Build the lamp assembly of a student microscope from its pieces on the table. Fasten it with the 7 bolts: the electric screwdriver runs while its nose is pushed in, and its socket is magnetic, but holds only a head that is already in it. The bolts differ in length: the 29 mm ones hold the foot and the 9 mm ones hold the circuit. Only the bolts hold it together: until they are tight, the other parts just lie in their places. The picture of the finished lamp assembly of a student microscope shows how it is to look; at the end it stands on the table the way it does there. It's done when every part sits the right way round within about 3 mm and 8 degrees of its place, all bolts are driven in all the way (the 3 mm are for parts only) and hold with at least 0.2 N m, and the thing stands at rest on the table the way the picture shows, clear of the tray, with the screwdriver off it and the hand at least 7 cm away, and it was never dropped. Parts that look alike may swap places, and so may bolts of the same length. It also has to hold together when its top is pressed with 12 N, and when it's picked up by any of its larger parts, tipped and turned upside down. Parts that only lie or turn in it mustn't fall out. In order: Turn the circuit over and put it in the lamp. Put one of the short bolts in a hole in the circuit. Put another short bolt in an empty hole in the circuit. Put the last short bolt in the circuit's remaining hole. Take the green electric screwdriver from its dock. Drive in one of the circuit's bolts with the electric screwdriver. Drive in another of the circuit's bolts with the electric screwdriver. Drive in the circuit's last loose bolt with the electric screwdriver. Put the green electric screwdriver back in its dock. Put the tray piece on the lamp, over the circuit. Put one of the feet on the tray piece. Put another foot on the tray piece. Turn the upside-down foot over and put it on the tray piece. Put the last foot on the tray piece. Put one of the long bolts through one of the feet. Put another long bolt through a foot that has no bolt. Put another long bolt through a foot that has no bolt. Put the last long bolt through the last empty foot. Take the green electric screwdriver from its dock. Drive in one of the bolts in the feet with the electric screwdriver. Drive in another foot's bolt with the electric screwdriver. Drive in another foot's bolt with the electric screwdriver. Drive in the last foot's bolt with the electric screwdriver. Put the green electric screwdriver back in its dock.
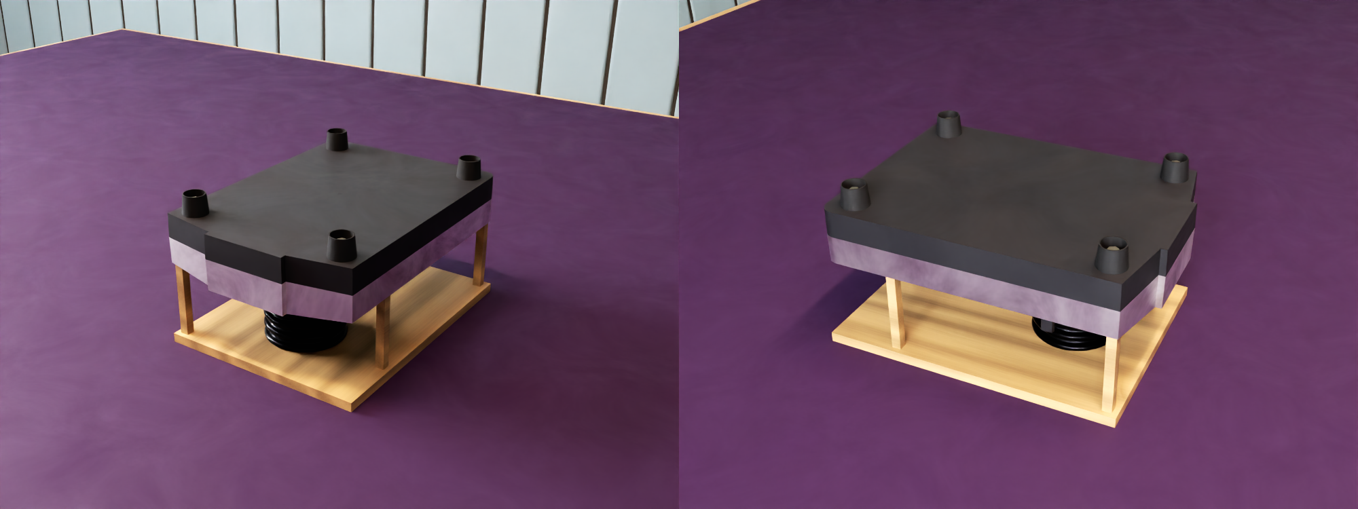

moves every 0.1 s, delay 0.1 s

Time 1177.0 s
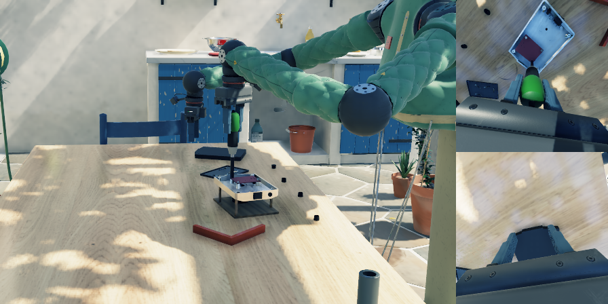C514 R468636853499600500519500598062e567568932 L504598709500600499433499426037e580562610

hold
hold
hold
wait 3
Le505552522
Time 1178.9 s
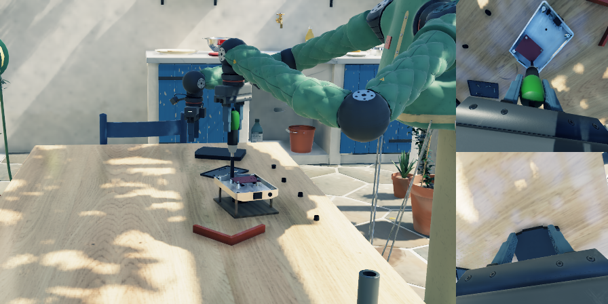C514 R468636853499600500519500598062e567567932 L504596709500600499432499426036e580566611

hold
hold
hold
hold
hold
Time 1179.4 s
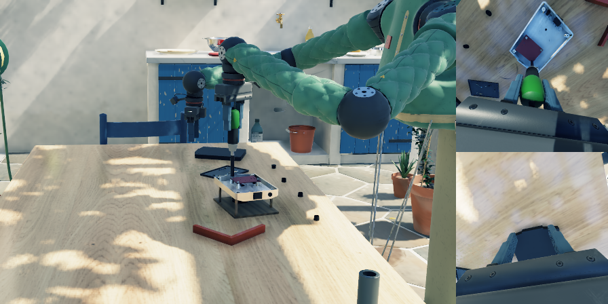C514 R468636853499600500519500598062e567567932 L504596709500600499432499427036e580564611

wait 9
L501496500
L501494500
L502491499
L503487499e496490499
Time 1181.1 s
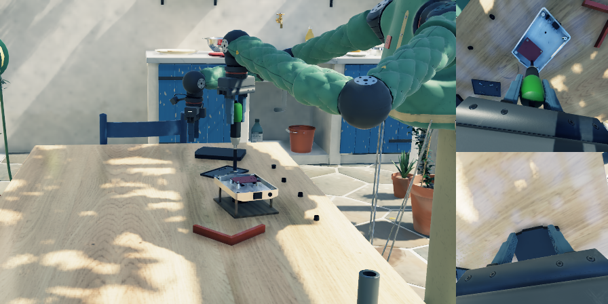C514 R468636853499600500519500598062e567567932 L507590708500600499432499426036e580557608

L530504492
L528505492
L523504494
L515502496
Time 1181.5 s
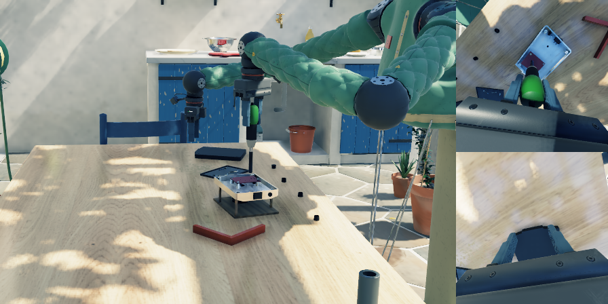C514 R468636853499600500519500598062e567567932 L519592705500600499432499427036e588557602

L508500498
hold
L502498499
hold
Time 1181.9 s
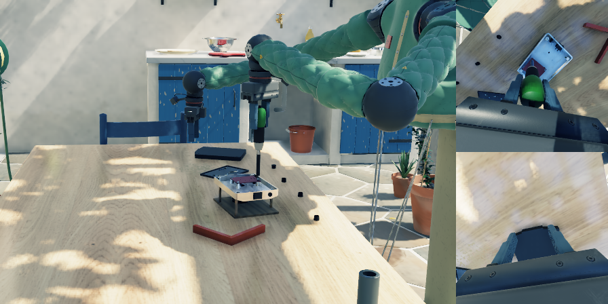C514 R468636853499600500519500598062e567567932 L523593704500600499432499427036e591557600

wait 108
L501499499
L501502498
L501504498
L501504499
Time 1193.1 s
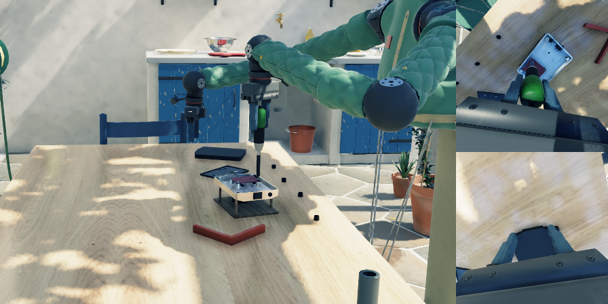C514 R468636853499600500519500598062e567567932 L523594704500600499432499427036e592557600

L501504500
L501504500
L501504499
L501504499
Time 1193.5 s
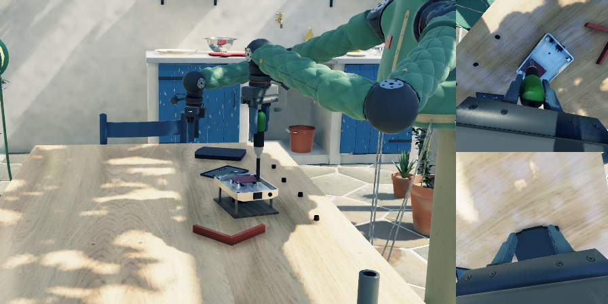C514 R468636853499600500519500598062e567567932 L523596704500600499432499426036e592558600

hold
L501503499
hold
L502503499500501501500
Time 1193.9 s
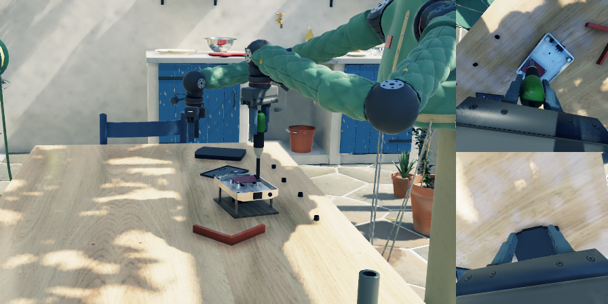C514 R468636853499600500519500598062e567567932 L523597704500600499432500426036e592559600

hold
L501503499
hold
L501503500
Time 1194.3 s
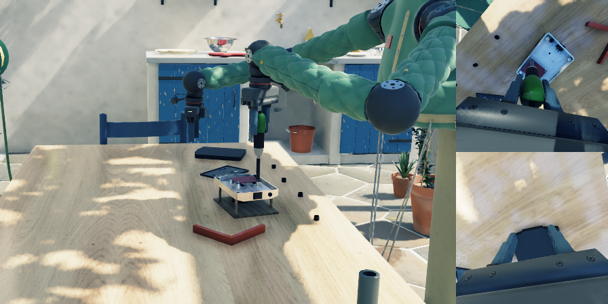C514 R468636853499600500519500598062e567567932 L523597703500600499432499427036e592559600

hold
L501504499
L501503499
hold
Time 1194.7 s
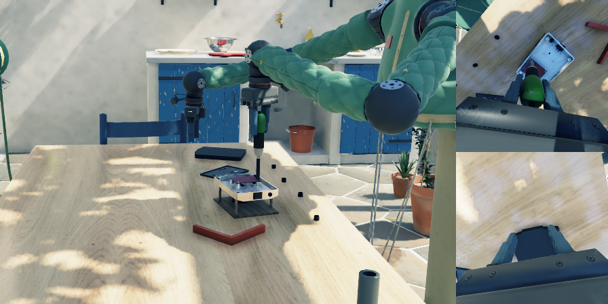C514 R468636853499600500519500598062e567567932 L523597704500600499432499427036e592559600

hold
hold
L501504499
hold
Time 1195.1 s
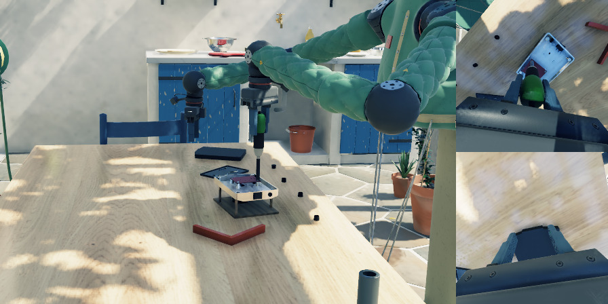C514 R468636853499600500519500598062e567567932 L523597703500600499432500427036e592559600

hold
hold
hold
hold
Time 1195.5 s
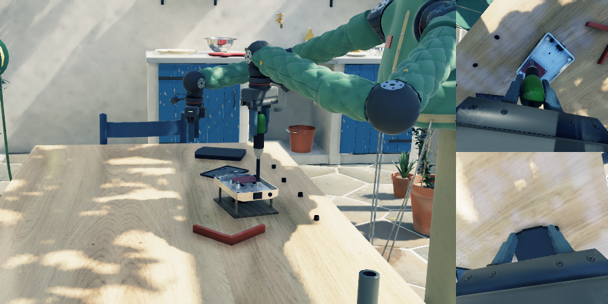C514 R468636853499600500519500598062e567567932 L523597703500600499432500427036e592559600

hold
hold
hold
hold
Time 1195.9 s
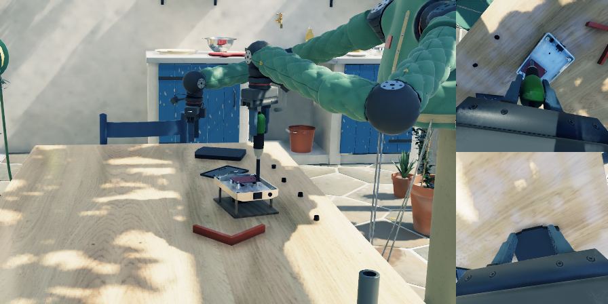C514 R468636853499600500519500598062e567567932 L523598703500600499432500427036e592559600

hold
hold
L501504500
hold
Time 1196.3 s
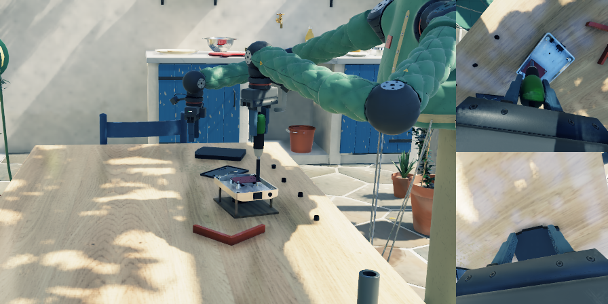C514 R468636853499600500519500598062e567567932 L523598703500600499432500427036e592559600

hold
L501503499
hold
hold
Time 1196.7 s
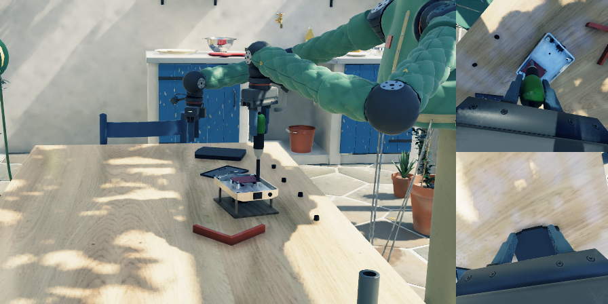C514 R468636853499600500519500598062e567567932 L523598704500600499432499426036e592559600

L502503499500500501500
hold
Le505551518
L501503500
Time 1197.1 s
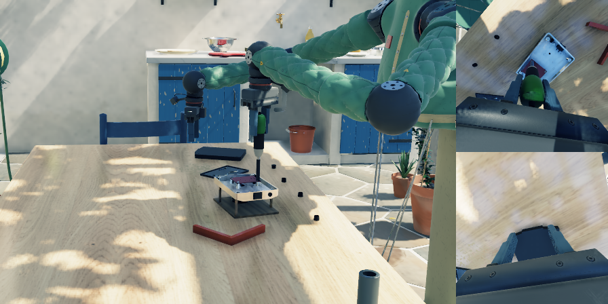C514 R468636853499600500519500598062e567567932 L523598703500600499432499427036e593559600

L501504499
hold
hold
L501502500e497495499
